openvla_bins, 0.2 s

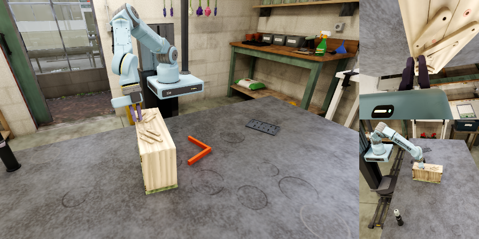R -152 -8 710, 20 96 19, 88 -26 39, 10. Base. Camera 521, -2 -88 -48

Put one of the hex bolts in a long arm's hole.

128 126 127 128 128 128 36 128 128 128
